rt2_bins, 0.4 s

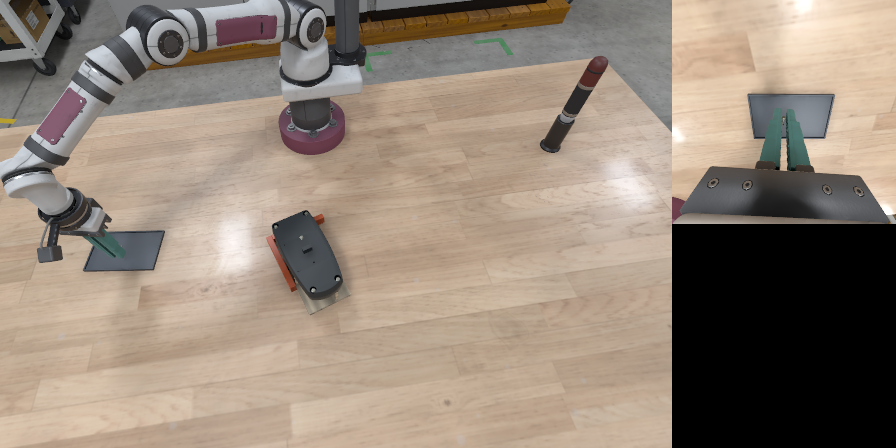R 328 -430 50, -6 0 -100, -22 -98 1, 6. Camera 769 -24 697, -56 5 -83, 14 99 -3

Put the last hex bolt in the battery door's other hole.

0 134 159 143 144 155 230 255
